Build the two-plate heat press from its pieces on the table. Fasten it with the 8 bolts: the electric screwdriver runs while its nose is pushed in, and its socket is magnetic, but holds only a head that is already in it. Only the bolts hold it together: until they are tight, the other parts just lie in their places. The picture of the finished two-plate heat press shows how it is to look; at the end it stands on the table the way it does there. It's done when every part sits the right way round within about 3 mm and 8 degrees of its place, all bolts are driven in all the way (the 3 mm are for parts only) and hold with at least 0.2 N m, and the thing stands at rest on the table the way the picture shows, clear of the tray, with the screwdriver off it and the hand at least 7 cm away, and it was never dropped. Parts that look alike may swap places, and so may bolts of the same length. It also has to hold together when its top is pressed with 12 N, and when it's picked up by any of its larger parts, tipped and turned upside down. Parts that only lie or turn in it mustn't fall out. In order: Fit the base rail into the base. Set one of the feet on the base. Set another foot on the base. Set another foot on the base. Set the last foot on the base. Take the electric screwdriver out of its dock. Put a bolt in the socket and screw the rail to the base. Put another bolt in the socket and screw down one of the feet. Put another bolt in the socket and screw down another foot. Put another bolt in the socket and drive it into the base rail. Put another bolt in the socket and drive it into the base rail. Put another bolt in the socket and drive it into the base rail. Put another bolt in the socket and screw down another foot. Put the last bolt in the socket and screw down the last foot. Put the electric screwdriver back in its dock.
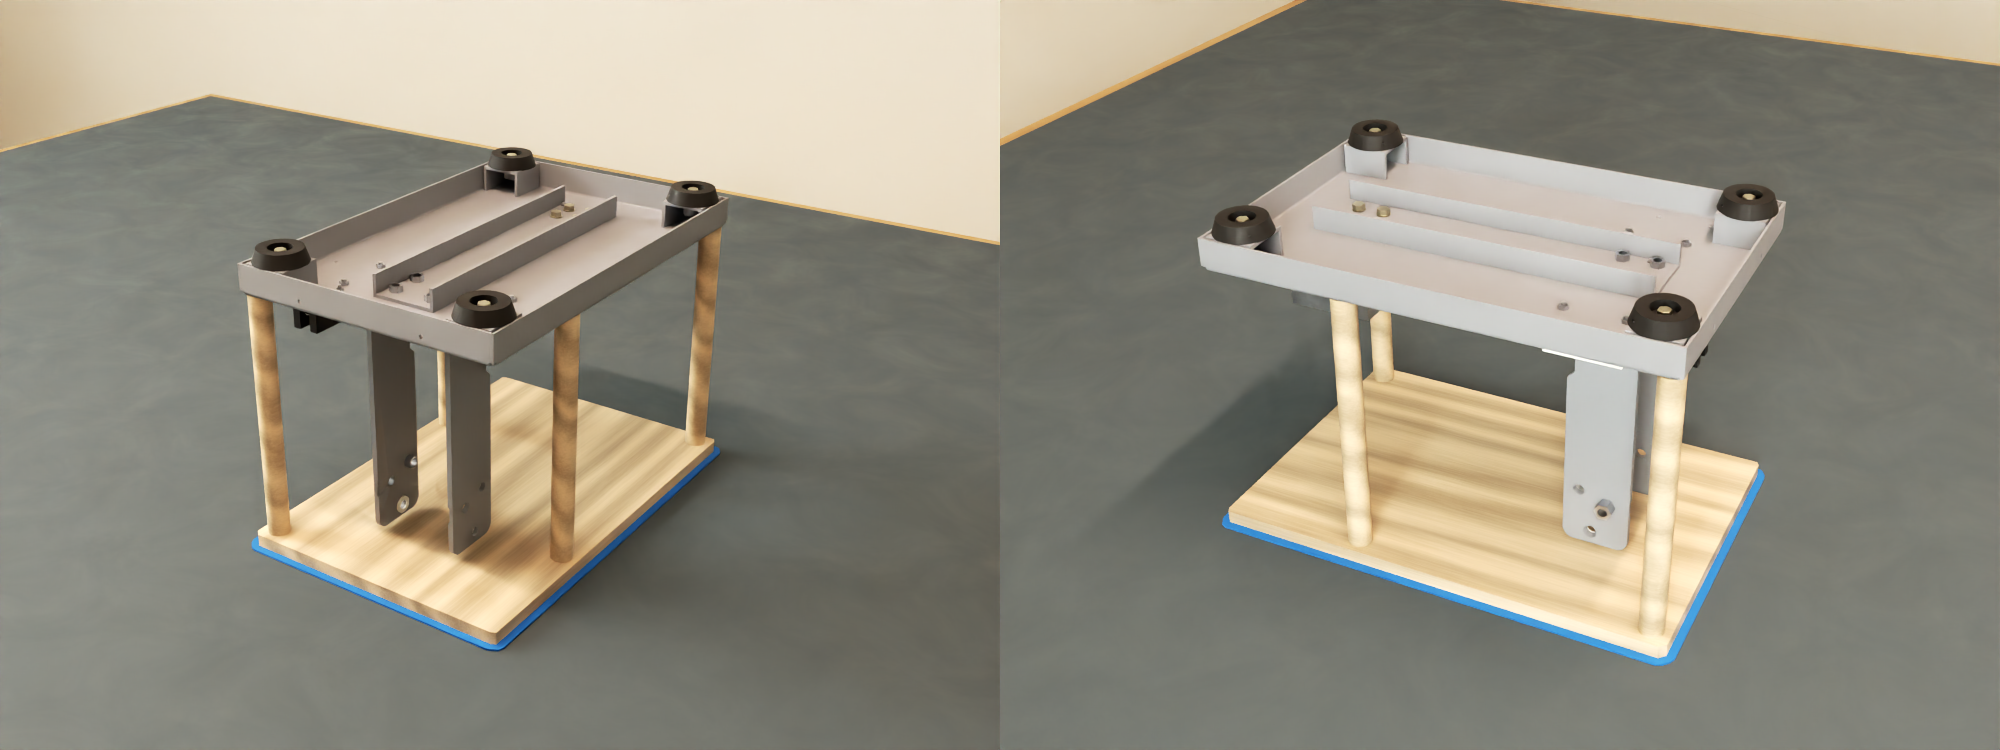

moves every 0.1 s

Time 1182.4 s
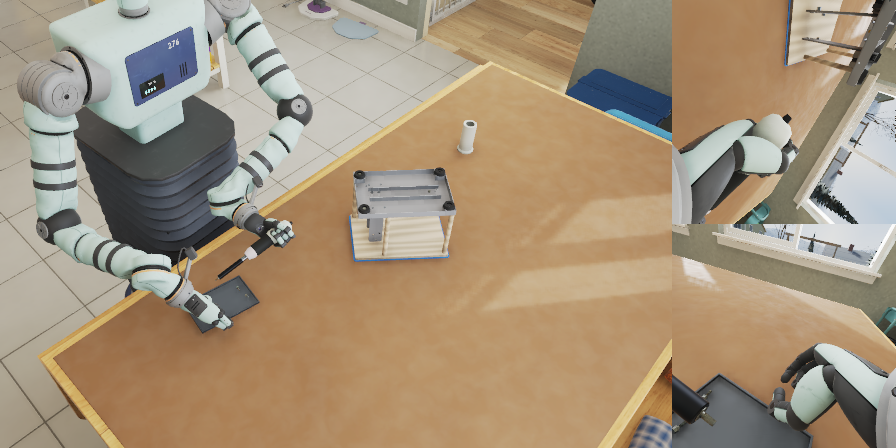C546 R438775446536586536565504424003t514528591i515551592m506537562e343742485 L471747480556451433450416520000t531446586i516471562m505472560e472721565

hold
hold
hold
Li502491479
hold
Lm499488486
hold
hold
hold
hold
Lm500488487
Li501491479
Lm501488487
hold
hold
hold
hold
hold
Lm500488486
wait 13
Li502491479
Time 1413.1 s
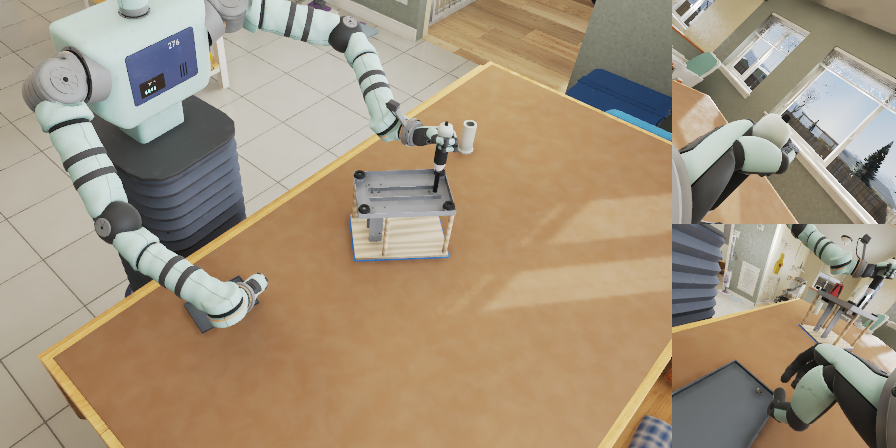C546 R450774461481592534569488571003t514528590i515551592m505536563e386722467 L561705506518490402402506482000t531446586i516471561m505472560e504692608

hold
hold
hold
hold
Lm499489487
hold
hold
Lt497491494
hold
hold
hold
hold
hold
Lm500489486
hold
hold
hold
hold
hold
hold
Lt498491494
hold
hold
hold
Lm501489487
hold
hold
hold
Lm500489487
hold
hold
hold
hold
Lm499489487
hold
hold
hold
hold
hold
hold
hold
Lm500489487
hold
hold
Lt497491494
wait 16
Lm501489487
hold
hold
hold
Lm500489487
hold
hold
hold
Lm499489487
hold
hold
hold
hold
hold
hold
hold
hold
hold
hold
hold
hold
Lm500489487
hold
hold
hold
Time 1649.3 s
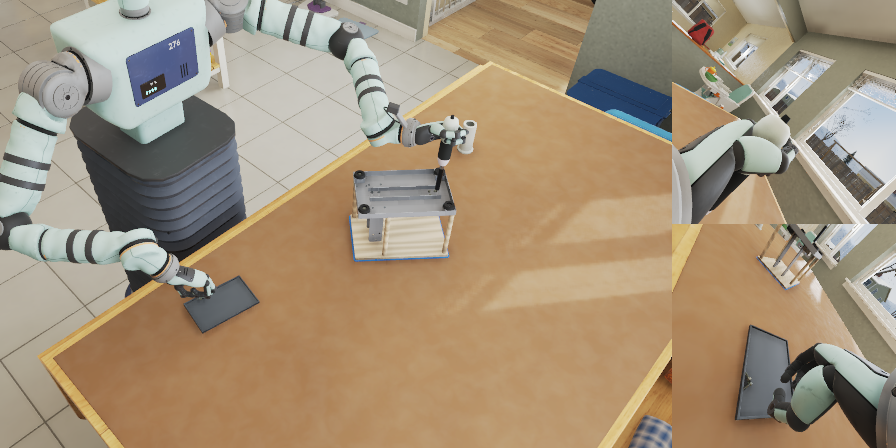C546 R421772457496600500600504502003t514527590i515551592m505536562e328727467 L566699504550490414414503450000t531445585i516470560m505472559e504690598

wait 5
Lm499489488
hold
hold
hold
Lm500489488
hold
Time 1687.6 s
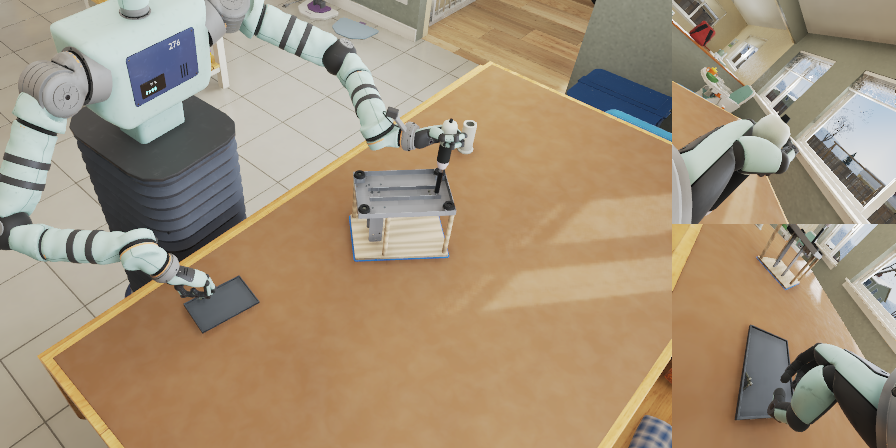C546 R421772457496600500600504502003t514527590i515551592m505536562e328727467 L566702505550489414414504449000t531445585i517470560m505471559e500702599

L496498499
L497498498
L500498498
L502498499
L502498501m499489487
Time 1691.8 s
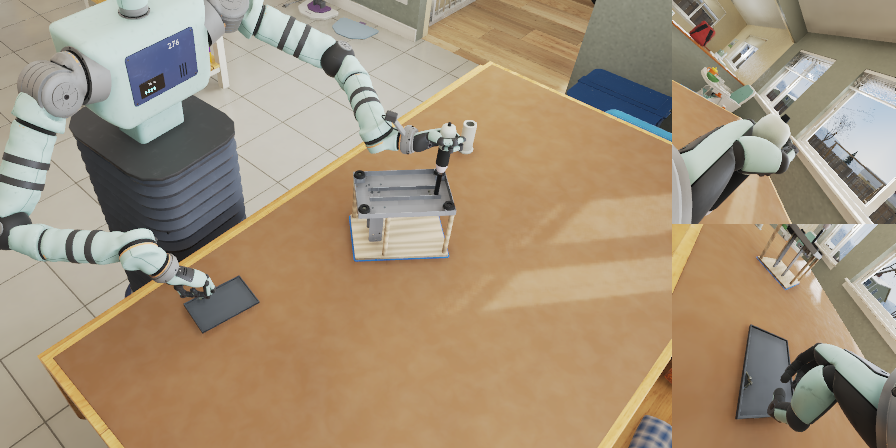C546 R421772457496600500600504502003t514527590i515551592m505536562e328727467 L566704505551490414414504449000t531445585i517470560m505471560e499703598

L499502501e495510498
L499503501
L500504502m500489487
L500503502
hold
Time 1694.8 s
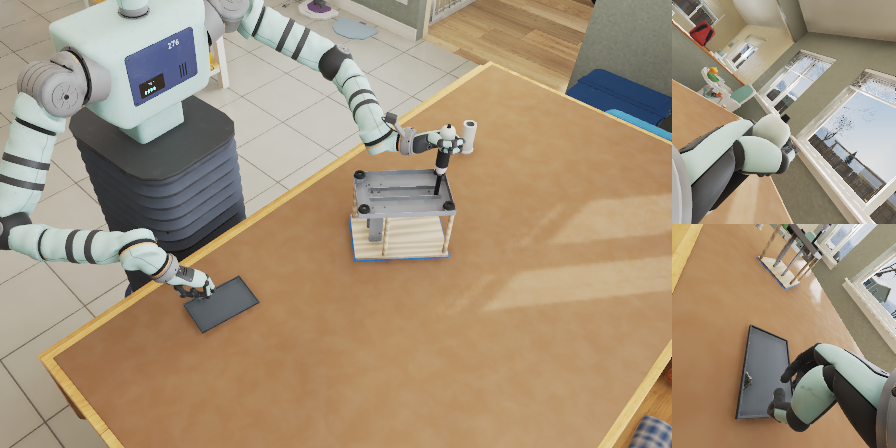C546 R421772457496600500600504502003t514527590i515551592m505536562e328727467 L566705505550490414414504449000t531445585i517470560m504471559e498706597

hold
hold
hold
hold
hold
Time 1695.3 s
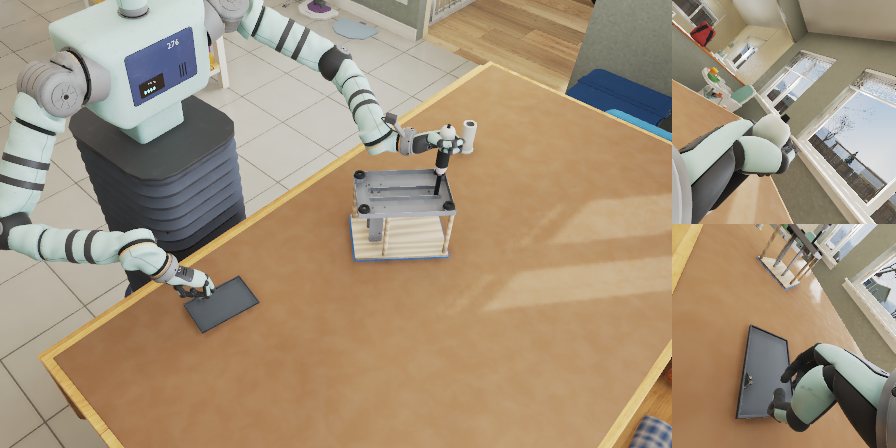C546 R421772457496600500600504502003t514527590i515551592m505536562e328727467 L566705505551491414414504449000t531445585i517470560m504471560e498706597

hold
hold
hold
hold
hold
Lm501489487
hold
hold
hold
hold
hold
Lm500489487
hold
Lm499489487
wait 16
Li500491481
Lm500490486
hold
hold
hold
Li501492481
hold
L500504502m501489487
hold
hold
hold
Lm500489487
Li501492481
hold
hold
hold
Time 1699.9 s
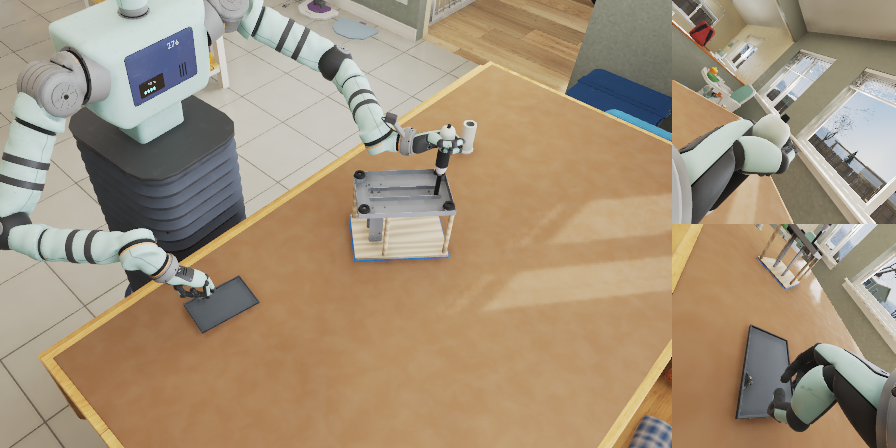C546 R421772457496600500600504502003t514527590i515551592m505536562e328727467 L566705505550491414414504449000t531445585i516470560m505472559e498706597

hold
Lm499489487
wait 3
L500503502
L500501502
L500498502m500489487
L500494502
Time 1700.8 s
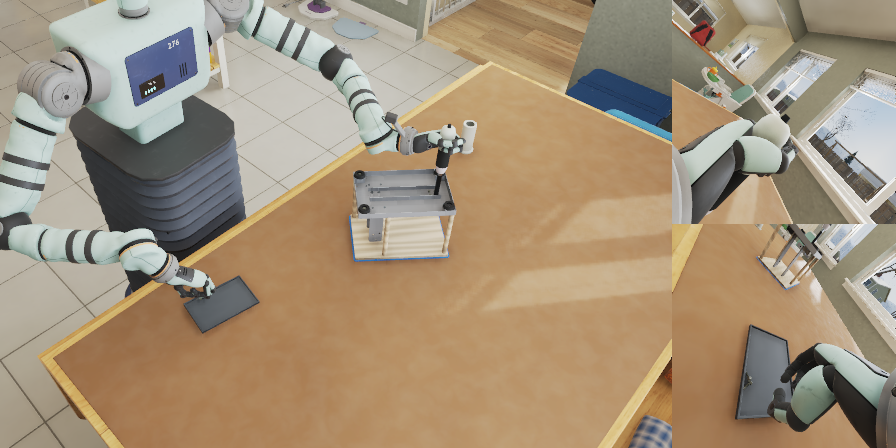C546 R421772457496600500600504502003t514527590i515551592m505536562e328727467 L566705505551490414414504449000t531445585i516470560m504472559e498706597

L499489502
L499481502i502492481
L498476502
L497480501
L499486501
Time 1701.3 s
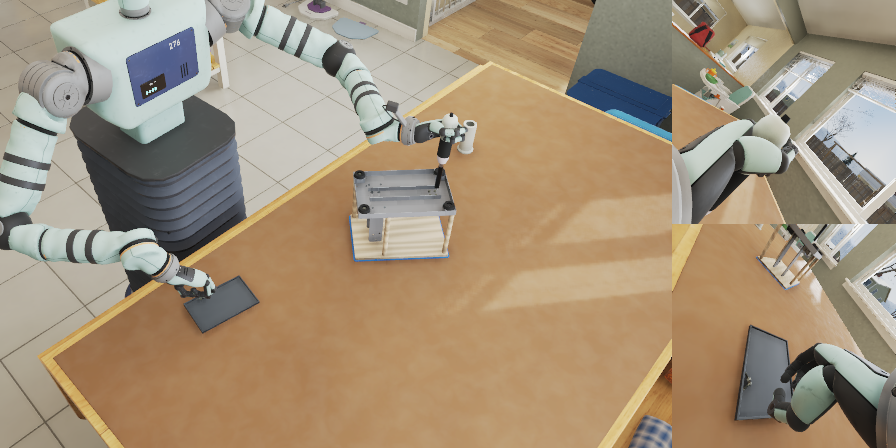C546 R421772457496600500600504502003t514527590i515551592m505536562e328727467 L566698505551489414414503449000t531445585i517470560m504472559e500703599

L500492500
Lm501489487
L499499501
hold
hold
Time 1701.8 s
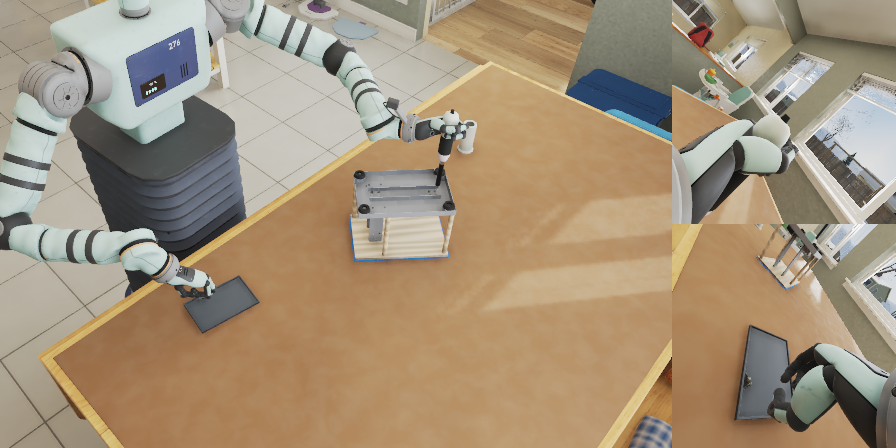C546 R421772457496600500600504502003t514527590i515551592m505536562e328727467 L566696505550489414414503449000t531445585i517470560m505472559e500702599

hold
Li501492481
hold
Le503492499
Le506484499
Lm500489488e507481499
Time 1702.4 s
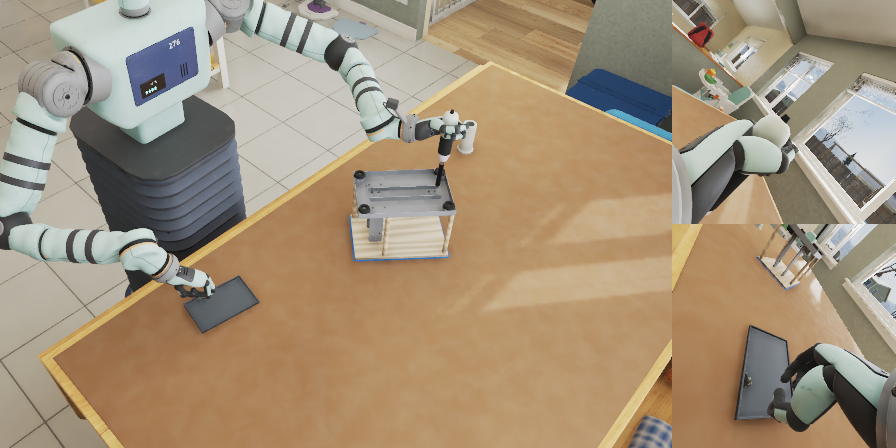C546 R421772457496600500600504502003t514527590i515551592m505536562e328727467 L566696505550489414414503449000t531445585i517470560m505472559e501699599

Le506482499
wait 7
Lm499489488
hold
hold
hold
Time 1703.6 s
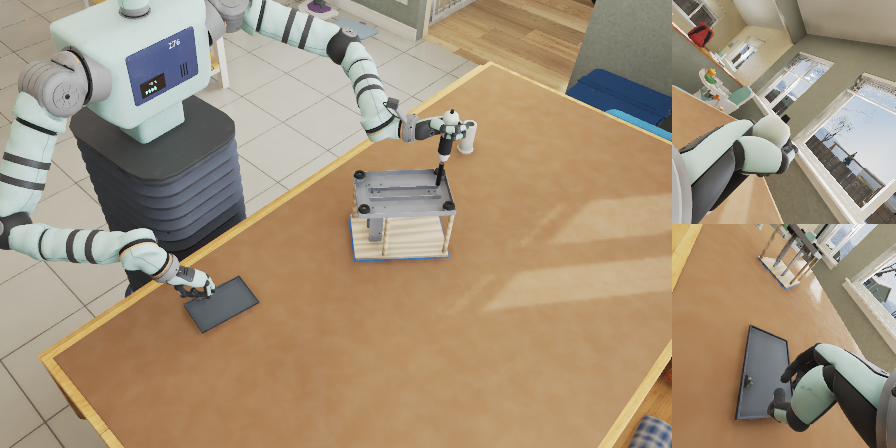C546 R421772457496600500600504502003t514527590i515551592m505536562e328727467 L566696505550489414414503449000t531445585i517470560m504471559e503695599

hold
hold
Lm501489487
hold
hold
hold
hold
hold
hold
hold
hold
hold
hold
hold
hold
hold
hold
hold
hold
hold
hold
hold
Li501491481
hold
hold
hold
Lm500489488
hold
hold
hold
hold
hold
hold
hold
hold
hold
hold
hold
hold
hold
hold
hold
hold
Lm500489487
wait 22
R499499501500498499500t500501500
R499500502500493499500 Li502492481
R499501503500488500500i500499500
R499502503500484500500
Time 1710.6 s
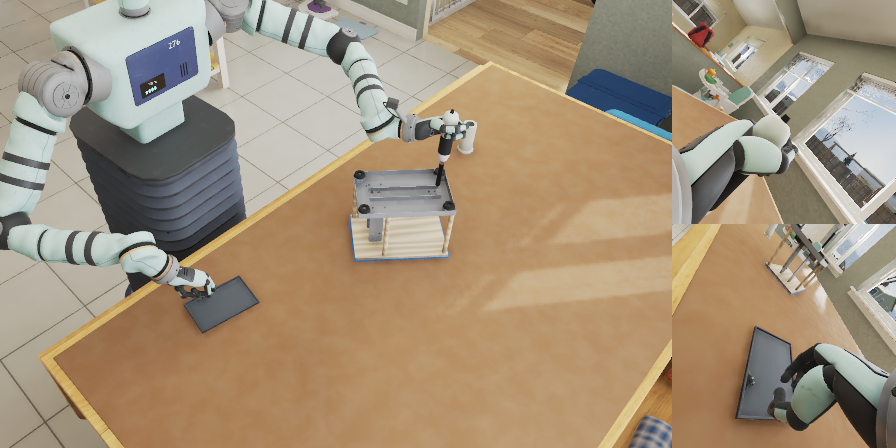C546 R421773457497600500599503512003t514528590i515551592m505536562e328725466 L566696505550489414414503449000t531445585i517470560m505472559e503695599

R499502503501482499500
R499502503501481499500t500501500e508497493
R499501504500481500500
R499501504500481500500
R499502503501481500500i500499500 L499497501
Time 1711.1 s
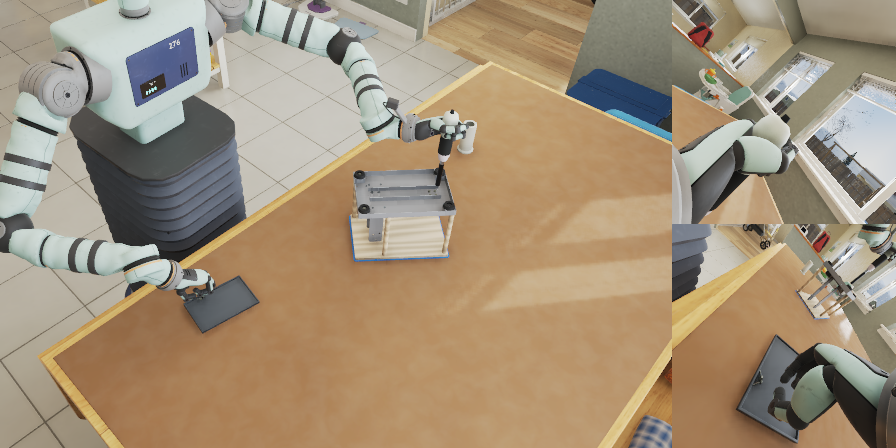C546 R421774459498600499590503543002t514529590i515550592m505536562e332723462 L566696505550489414414503449000t531445585i517470560m505472559e503695599

R498502503501482500500t501502499i501497498
R498502504500482499500t501505498i501494497m500500498
R499502504500481499500t501507497i501493496m500500497
R499502504501481500500t500504498i500496498
R499501503500481500500t499498501i499503502m500500502
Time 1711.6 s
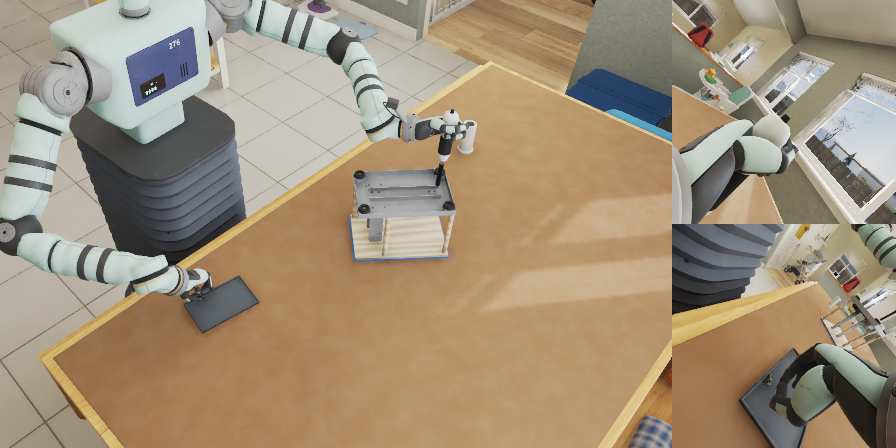C546 R421776460499600499569501572000t515534589i516545589m505536560e338722459 L566696505550489414414503449000t531445585i517470560m505472559e503695599

R499501503500481500500m500500502 Li501492481
R499502504500482500500t500497502
R499502504500482500500t500499501i500501501m500501501
R498502504500481500500
R498502503501481500500t500501500i500499500
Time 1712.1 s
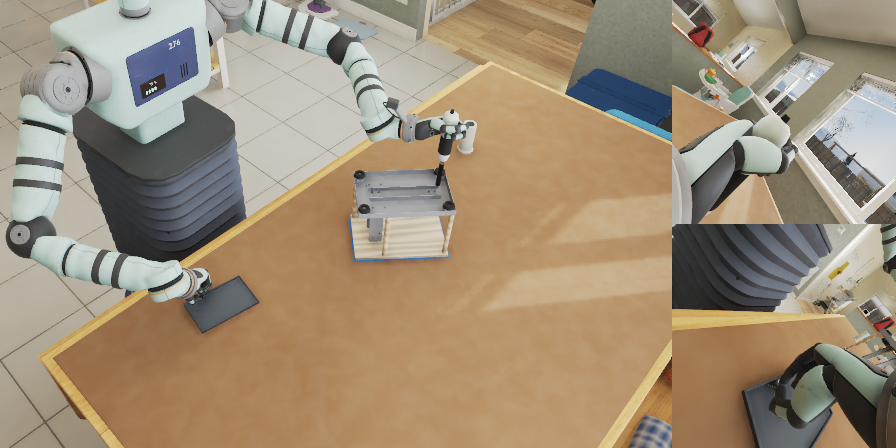C546 R420778462500600499536501593000t515531590i515548592m505536562e346721457 L566696505550489414414503449000t531445585i517470560m505472559e503695599

R499502503501481500500
R499501503500482499500
R499501503500484500500t500503499i500497499m500500499
R499500503500488500500t500500501i500499500m500500501
R499499502500494500500m500500501
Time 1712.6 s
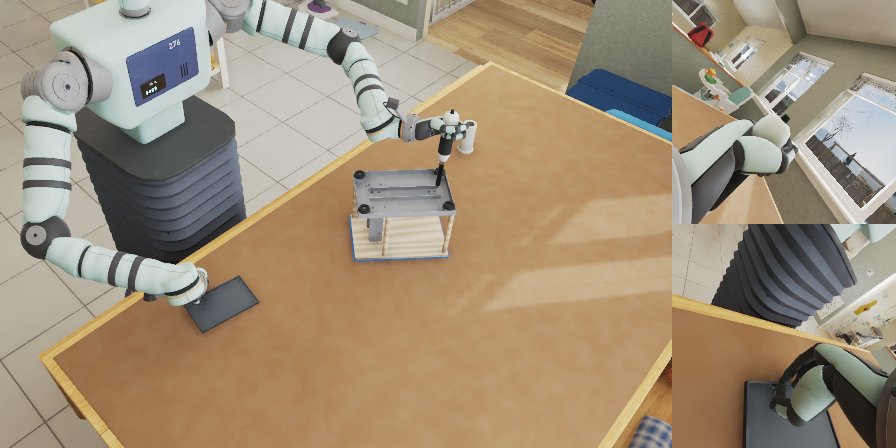C546 R420780463500600501508499600000t515533590i516547591m505537562e353721456 L566696505550489414414503449000t531445585i517470560m505472559e503695599

Rt500499501m500500501
hold
hold
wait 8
R499500501
R499502500
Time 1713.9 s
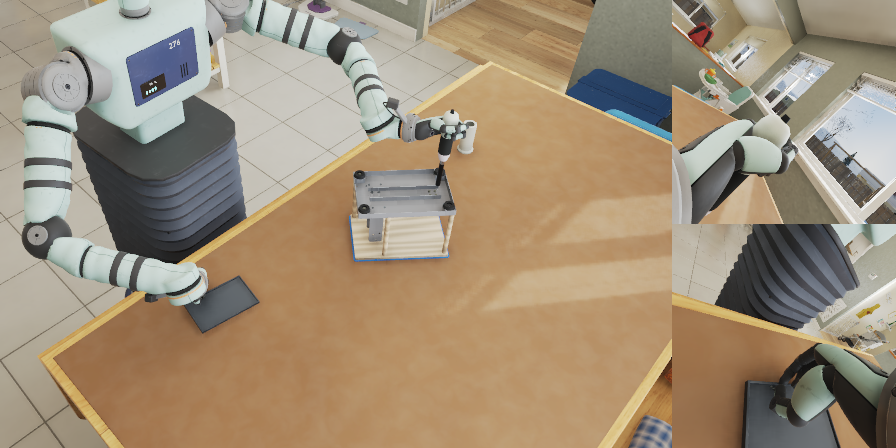C546 R420780464500600501504499600000t515532591i515547592m505536562e353721456 L566696505550489414414503449000t531445585i517470560m505472559e503695599

R499503500
R499504501
R500503500
R501502499
R502502498
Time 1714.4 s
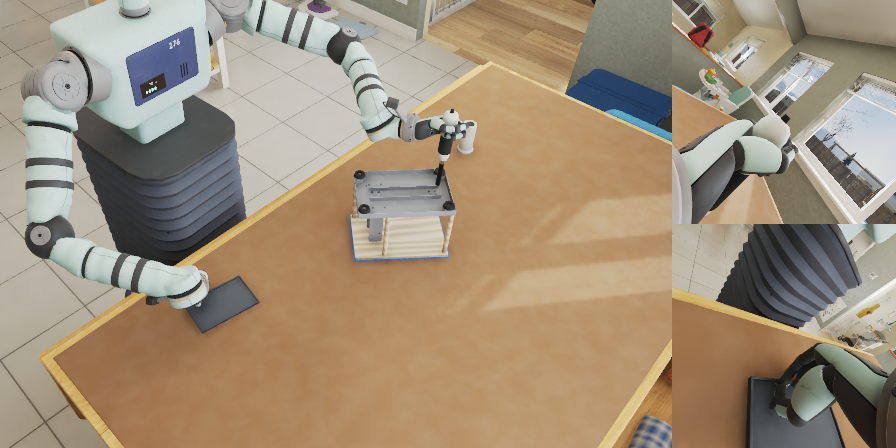C546 R420782463500600501504499600000t515532591i516546590m505536562e354722457 L566695505550489414414503449000t531445585i517470560m505472559e503695599

R503501497
R504501495i500501502
R505501495
R504500496i500501502
R503500496i499501501
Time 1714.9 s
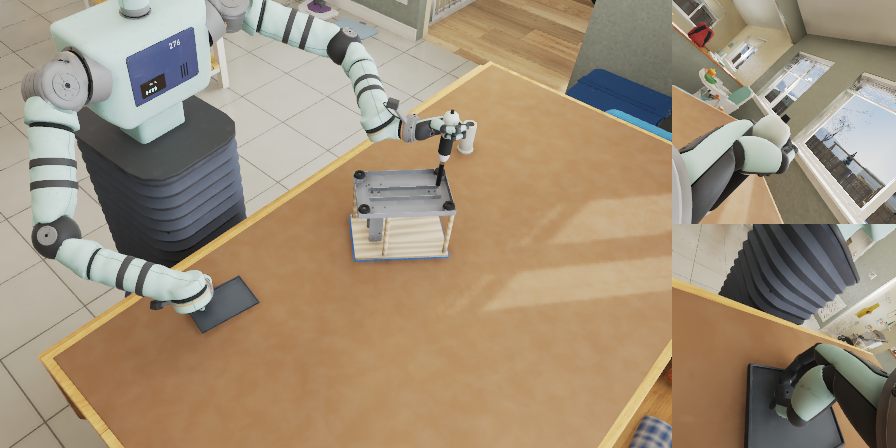C546 R423783461500600501504499600000t515532591i516547592m505536562e358721457 L566696505550489414414503449000t531445585i517470560m505472559e503695599

R503499496
R504499496 Lm501489488
R504499496
R504499497t500499500i499502501
R503498498t500496500i499506501
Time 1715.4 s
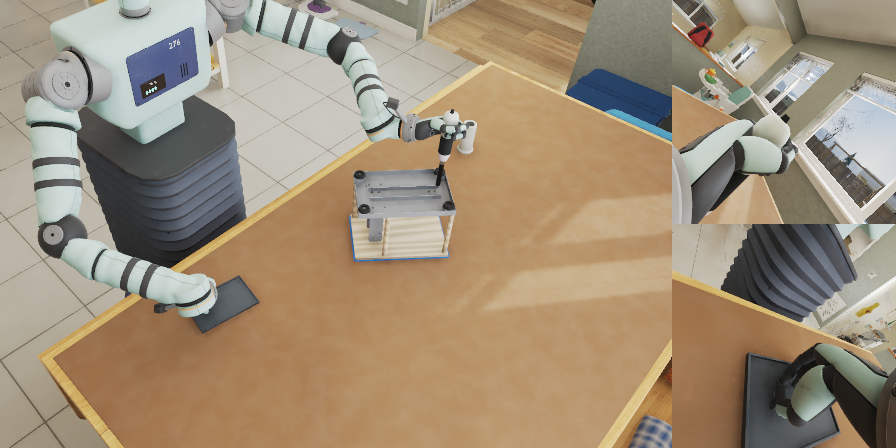C546 R425783459500600501504499600000t515532591i515547592m505536562e361721457 L566696505550489414414503449000t531445585i517470560m505471559e503695599

hold
R499495500i499506500
R498491500
R499490500499505500500i500500499 Lm500489488
R500492501499512500500i500498500e491503501
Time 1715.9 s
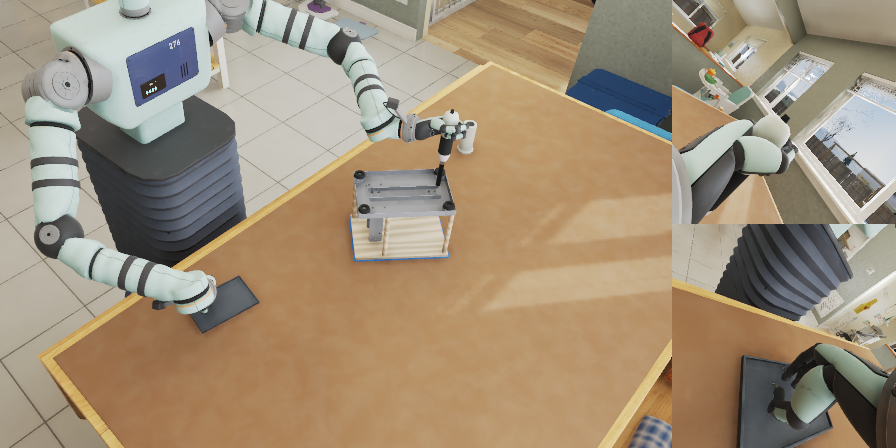C546 R426780458500600500510500599004t515528591i515553592m505537562e360720456 L566696505550489414414503449000t531445585i517470560m505471560e503695599

R499494501500517500500i500497500
R499495500500518500500i500498500 Lt497491495
R500495500500518500500
R499496500500519500500 Lm499489487
R499496500500519500500
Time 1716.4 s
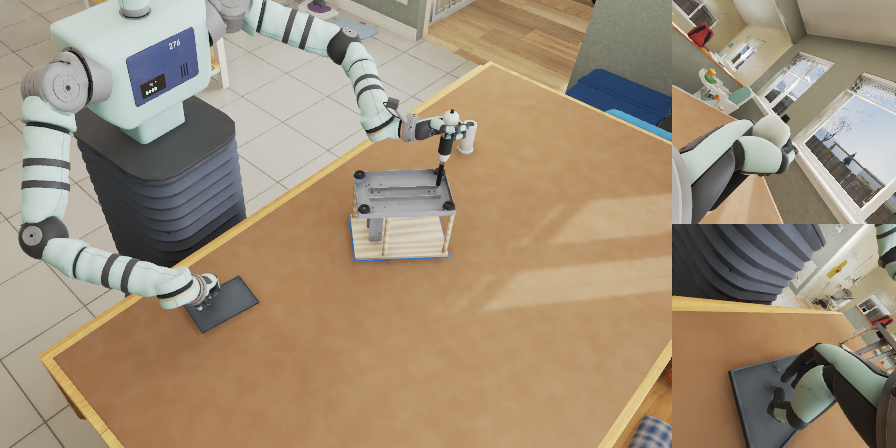C546 R426778458499600500544501590003t515528591i515551592m505536562e351721457 L566696505550489414414503449000t530446586i516470560m504471559e503695599

R499496500499518500500
R500495500499518500500
R499496500500518500500
R499496500500519500500
R500496501500519500500 Lm501489487
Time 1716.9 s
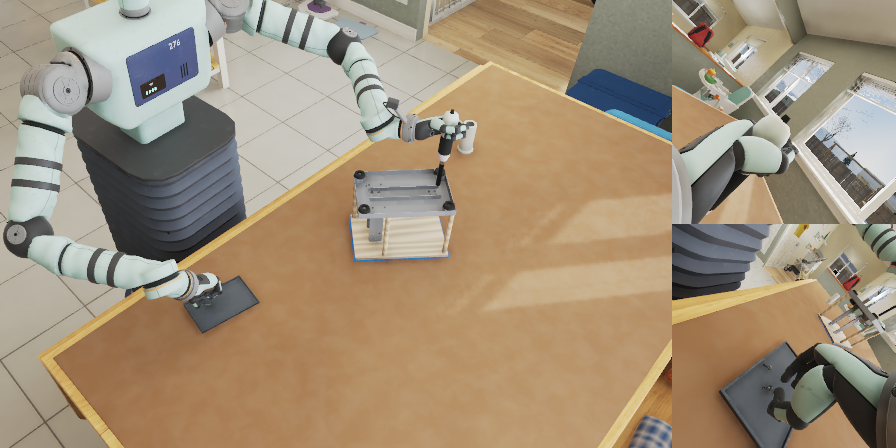C546 R426776458498600499572502569003t515528591i515551592m505536562e343722458 L566696505550489414414503449000t530446586i516470560m504471559e503695599

R499496501500518500500
R499496500499518500500
R500495500499518500500
R500495500500518500500e491505507
R500496500500518500500
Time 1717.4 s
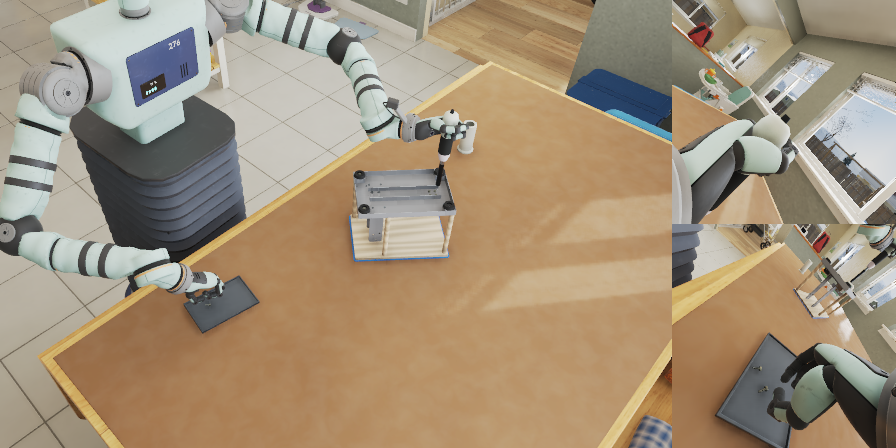C546 R426775457497600500590503544003t515528591i515551592m505536562e337723460 L566696505550489414414503449000t530446586i516470560m505471559e503695599

R499496501499519500500 Lt498490493
R499496501499519500500
R499496500499518500500
R500496500500516500500
R500496500500514500500
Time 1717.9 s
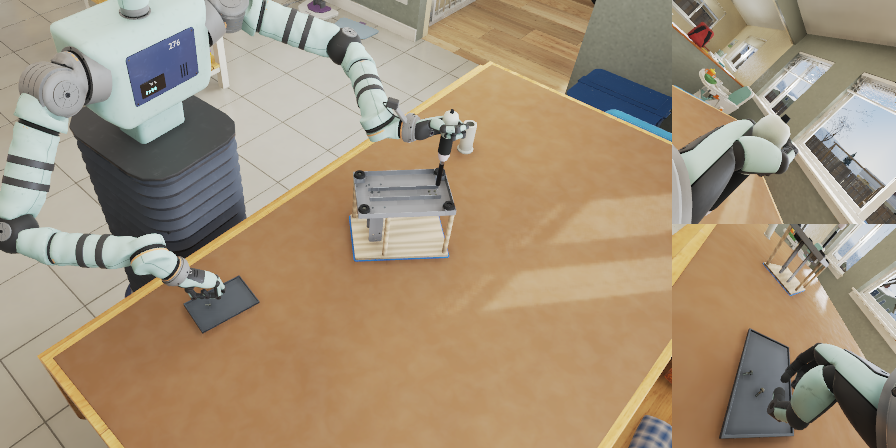C546 R426773457497600500599503511003t515528591i515551592m505536562e333726464 L566696505550489414414503449000t530445586i516470560m505472559e503695599

R499497501499509500500
hold
R499498501500501500500 Lt498491494
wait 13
Lm500489488
hold
hold
hold
hold
hold
Lt499491494
hold
hold
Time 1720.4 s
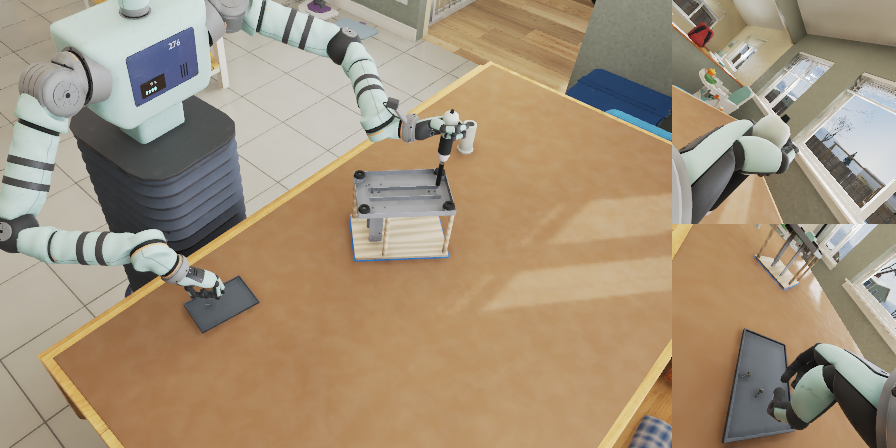C546 R426773457497600500600503502003t515528591i515551592m505536562e332727465 L566696505550489414414503449000t531446586i517470560m505472559e503695599

hold
hold
hold
Lm500489487
hold
hold
Lt497491494
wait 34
Li501491481
Lm500489488
hold
hold
hold
hold
hold
hold
hold
hold
R499499501500503499500
R498499501501508498500
R497499501502512497500
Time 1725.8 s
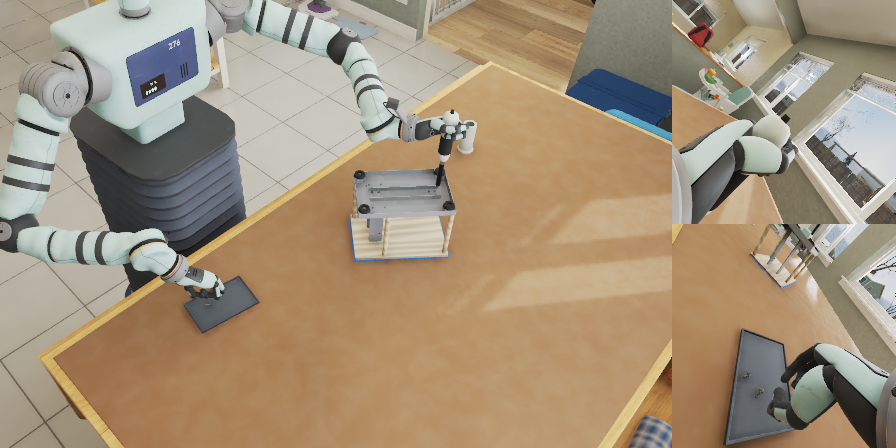C546 R426773457498600501600502496003t515528591i515551592m505536562e331727466 L566696505550489414414503449000t531445586i516470560m504471559e503695599

R497499501502515497500
R497499502502517496500
R497498502502518496500
R496499502503517496500e497515523
R496499501502517496500
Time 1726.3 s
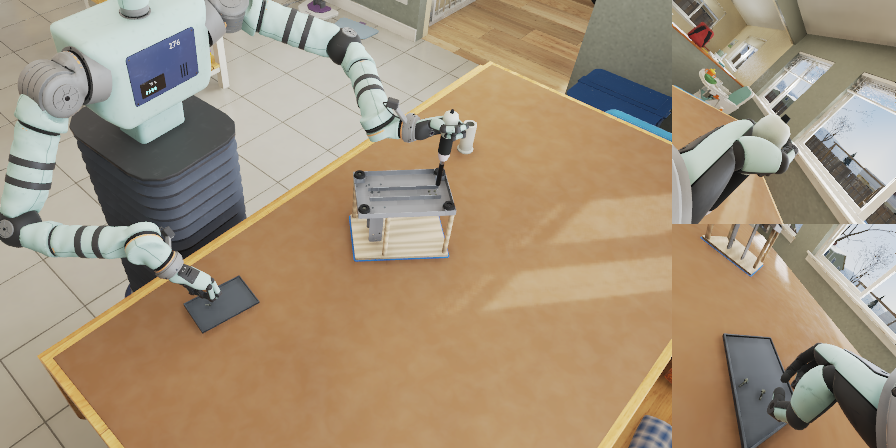C546 R425773458506600506594496466003t515528591i515551592m505536562e328734476 L566696505550489414414503449000t531445586i516470560m504471559e503695599

R496499501502518497500
R497499502502517497500
R497499502502517496500
R496500502502517496500
R497499502502516497500
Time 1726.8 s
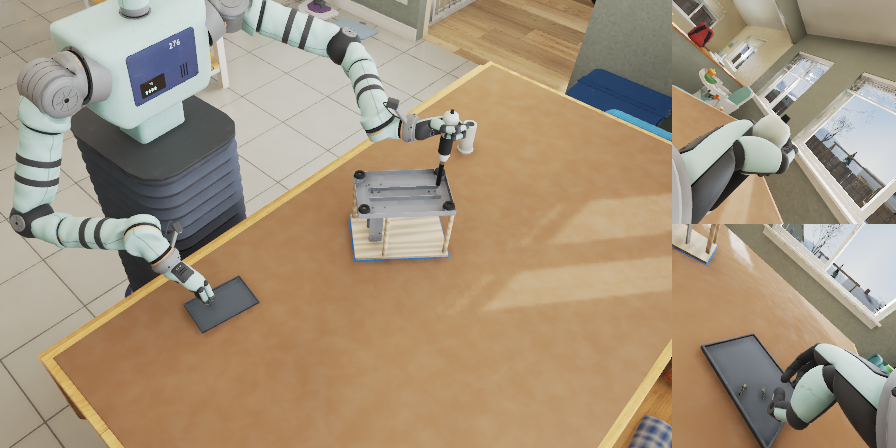C546 R424773458515599507577493437003t515528591i515551592m505536562e328741490 L566696505550489414414503449000t531445586i516470560m504471559e503695599

R498499502502514497500
R498499501501509498500
hold
hold
hold
Lm501489487
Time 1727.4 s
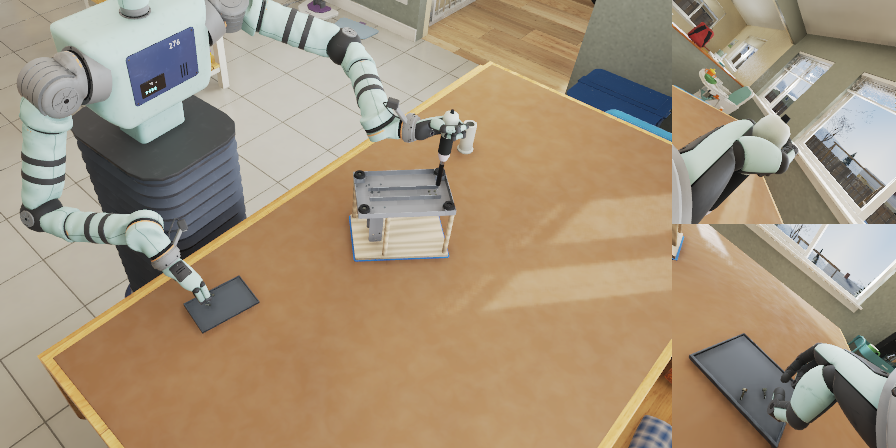C546 R424773459518598507568492427003t515528591i515551592m505536562e329744496 L566696505550489414414503449000t531445586i516470560m505471559e503695599

hold
hold
hold
Re499497493
Re492489475
Re489480460 Lm500489487
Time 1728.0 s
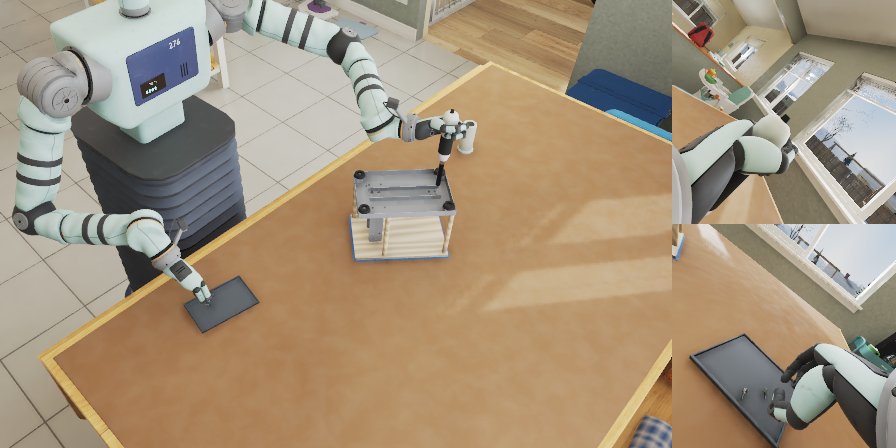C546 R424773459518598506568492427003t515528591i515551592m505536562e328742491 L566696505550489414414503449000t531445586i516470560m505471559e503695599

Re490475455
R499498500e494471456
Re498470457
Re502469460
Re504477472
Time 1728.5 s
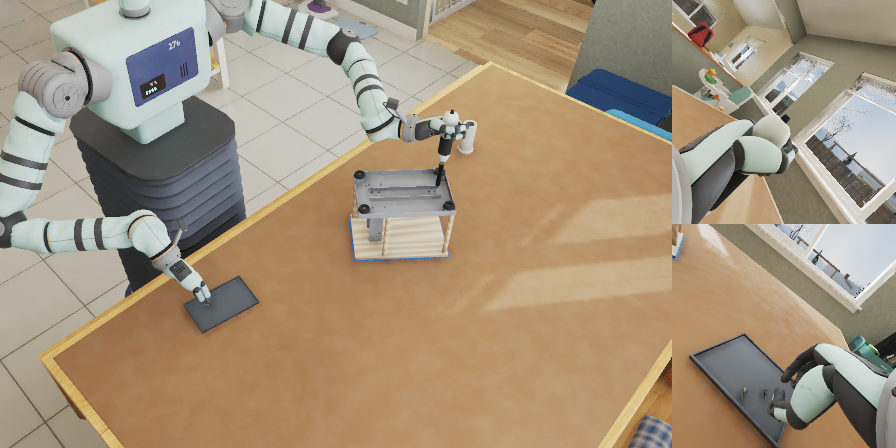C546 R424773459518598506568492427003t515528591i515551592m505536562e325727468 L566696505550489414414503449000t531445586i516470560m505472559e503695599

hold
hold
Li502492481
hold
R499499500 Lm500489487
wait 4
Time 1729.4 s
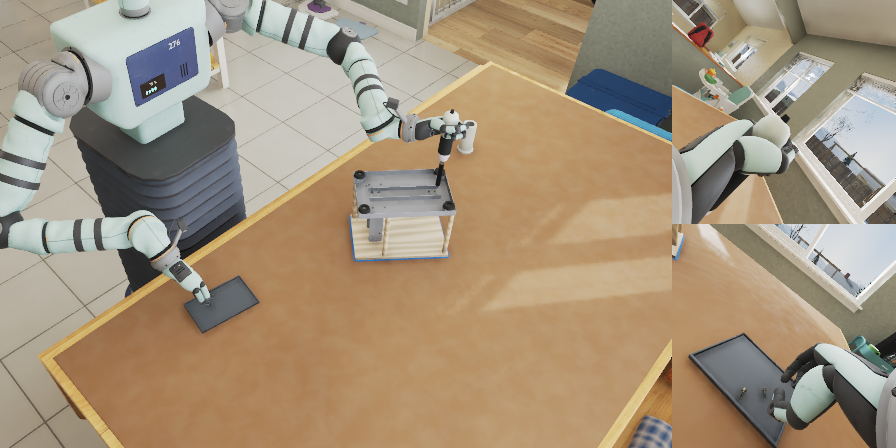C546 R423774458518598507568493427003t515528591i515551592m505536562e325724466 L566696505550489414414503449000t531445586i517470560m505472559e503695599

R499498501500503499500
R498498501501508498500
R497499502502512498500
R497499502502515497500
R496499502502517496500
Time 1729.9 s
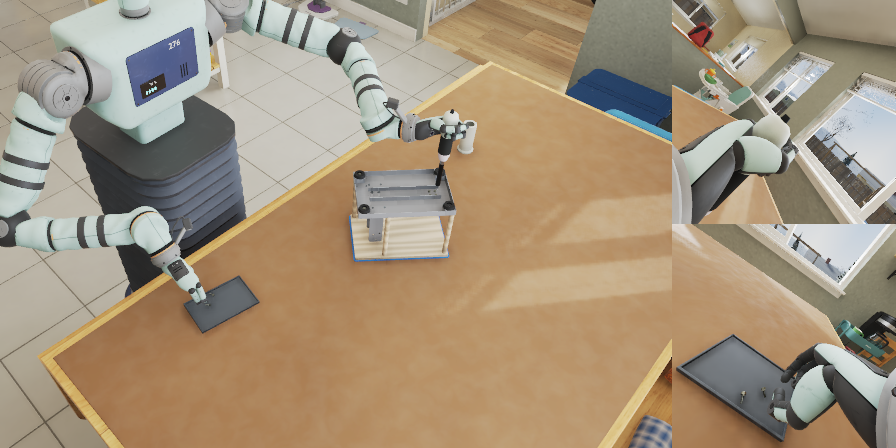C546 R423773459524597506551493415003t515528591i515551592m505536562e325729471 L566696505550489414414503449000t531445586i517470560m505472559e503695599

R496499502503518496500e504516520
R497499502503518496500 Li501492481
R497499502502517496500
R497500502502517497500
R497500502502518497500
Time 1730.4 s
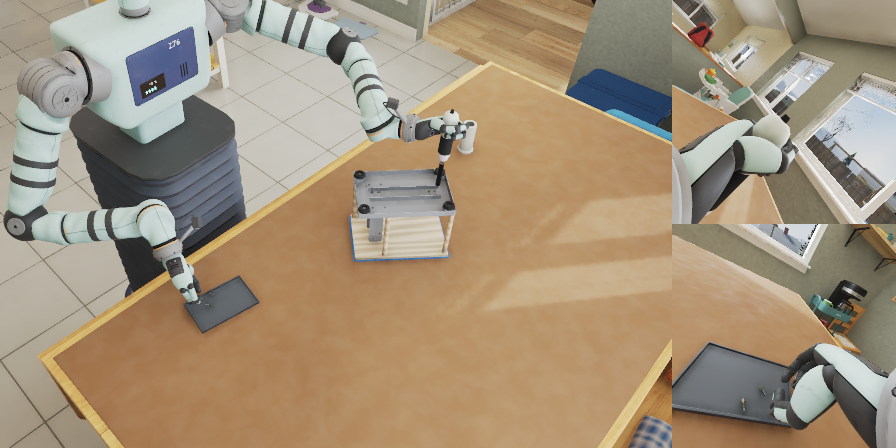C546 R422774459531595502523495403003t515528591i515551592m505536562e327738484 L566696505550489414414503449000t531445586i517470560m505472559e503695599

R497500502502518496500 Lm499489488
R497499502502517496500e511513522
R497499502502516497500 Lt497491494
R497499501502514497500
R498499501501510498500
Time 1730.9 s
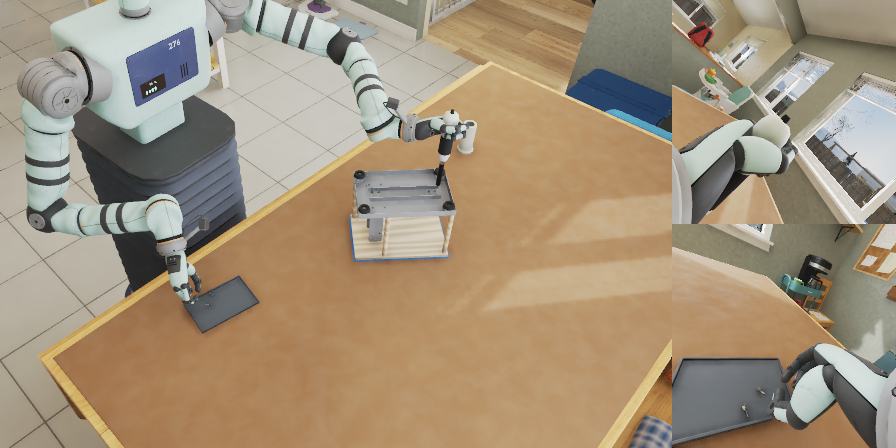C546 R420774460537593496490500400003t515528591i515551592m505536562e332745497 L566696505550489414414503449000t530445586i516470560m504471559e503695599

Lm501489487
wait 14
Lt498491494
hold
hold
hold
hold
hold
hold
hold
hold
hold
hold
Lt499491494
hold
hold
hold
hold
hold
hold
hold
hold
hold
hold
hold
Lt497491495
hold
hold
hold
hold
hold
hold
hold
hold
hold
hold
hold
hold
Lt498490493
hold
hold
Lm500489488
hold
hold
hold
hold
hold
hold
hold
hold
hold
hold
hold
hold
hold
Lt497491494
hold
hold
hold
hold
hold
Lm500489487
Lt498491494
hold
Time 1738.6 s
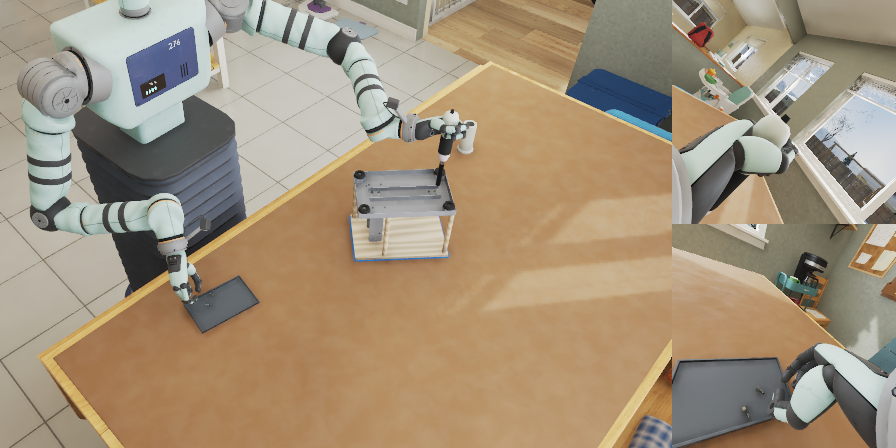C546 R420774460537593495488499401003t515528591i515551592m505536562e333746498 L566696505550489414414503449000t530445586i516470560m504471559e503695599

R502503500500502500500
R505508500499503500500
R508512500498504500500e512502500
R509514500498505500500
R506512500499504500500
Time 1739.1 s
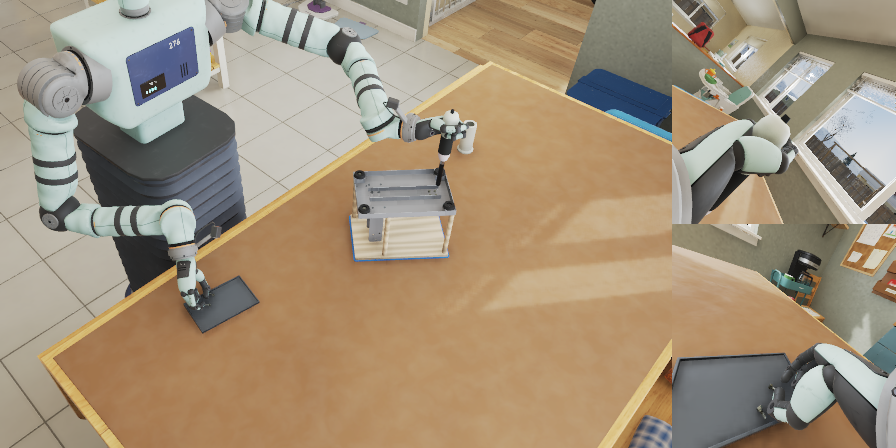C546 R424780459536593491482497402003t515528591i515551592m505536562e338747499 L566696505550489414414503449000t530445586i516470560m504471559e503695599

R503509500500502500500
R500508500500501500500
R499507500
R498505500
hold
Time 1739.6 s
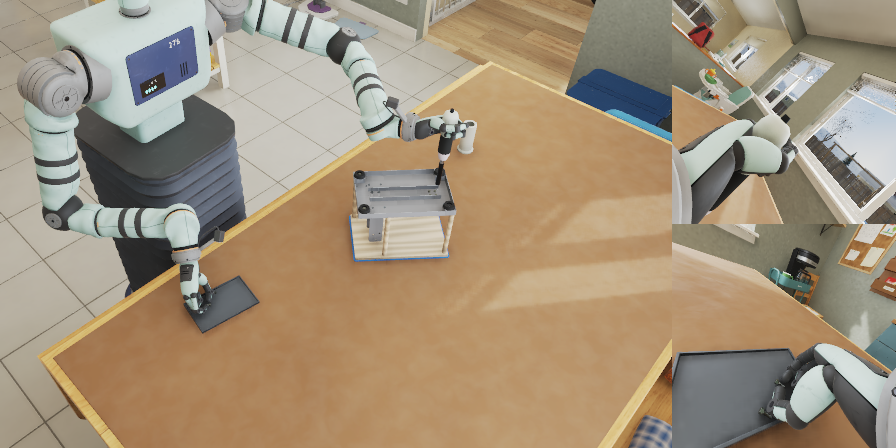C546 R425783459536593490480497402002t516529590i515551591m505536562e340747500 L566695505550489414414503449000t530445586i516470560m504471559e503695599

R499504500t499499501
hold
Ri500499500
Rt499502500i500497499m500500498
Rt500504499i501495498m500500497
hold
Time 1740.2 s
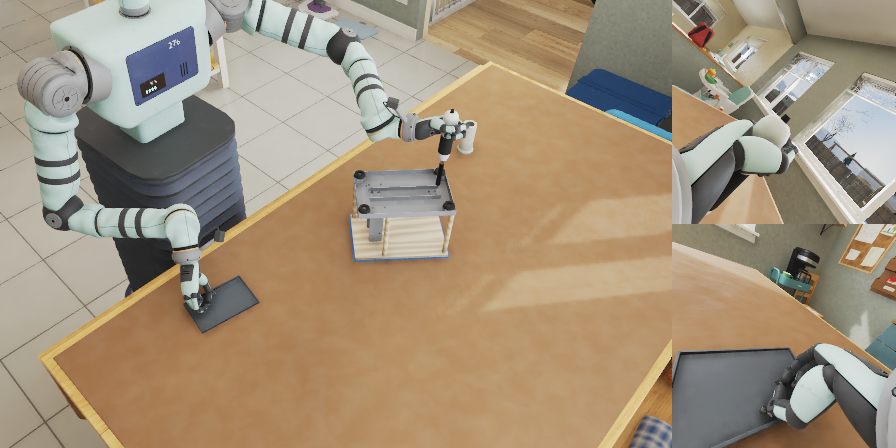C546 R425783459536593490480497402000t516531588i516548590m505536560e340747500 L566696505550489414414503449000t530445586i516470560m504471559e503695599

Ri501496499m500500497
Rt499502500i500497500m500500497
hold
Rt499502501i500498500m500500497
Rt499503500i500498500
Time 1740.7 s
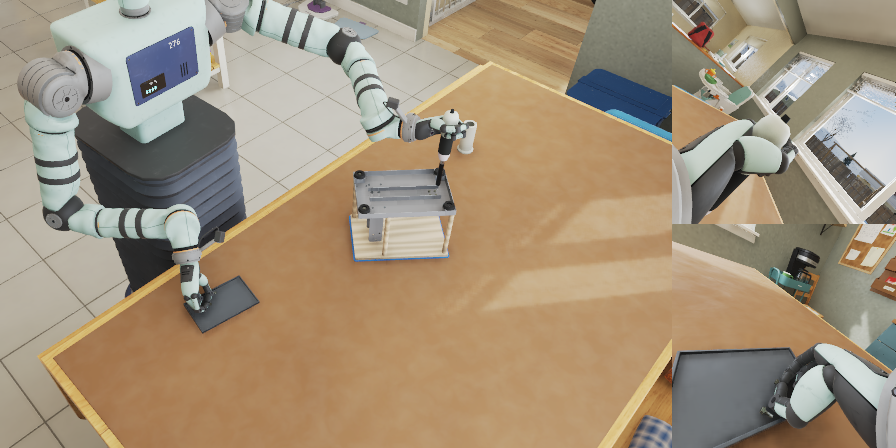C546 R425783459536593490480497402000t516533588i516545589m505537556e340747500 L566696505550489414414503449000t530445586i516470560m504471559e503695599

Rm500500497
Ri500497500
hold
Rm500501499
Rt499504499m500501499
hold
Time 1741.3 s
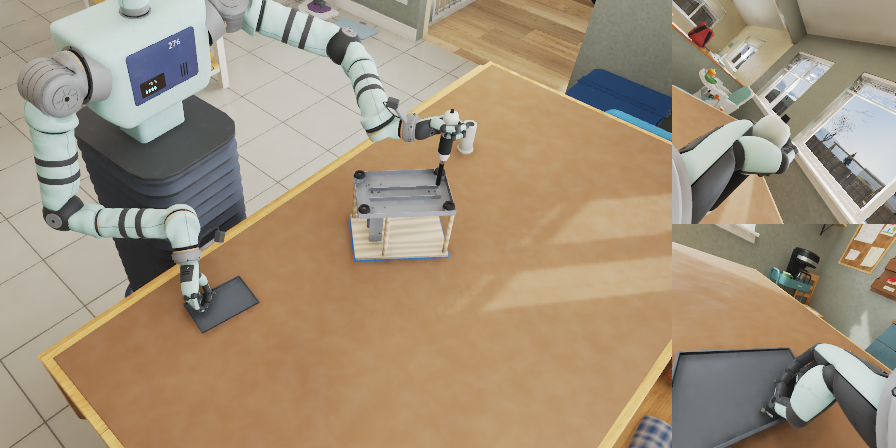C546 R425783459536593490480497402000t516533588i516545590m505537553e340747500 L566696505550489414414503449000t530445586i516470560m504471559e503695599

hold
Ri501497499
hold
hold
hold
L497497499
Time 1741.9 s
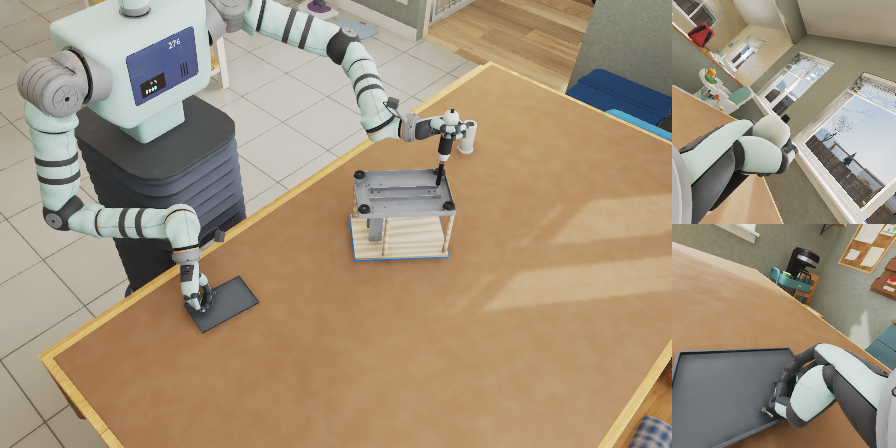C546 R425783459536593490480497402000t516533588i517545590m505537553e340747500 L566696505550489414414503449000t530445586i516470560m504471559e503695599

R499499499500498500500 L492496497500500502500
R499497499501495500500 L485495494500499504500
R499497498502490499500t500504499i500496498e489493481 L472493489499498507500
R499497497502485499500 L461491485498498510500e500495488
R499498497501483500500i500495498 L453492482498497512500
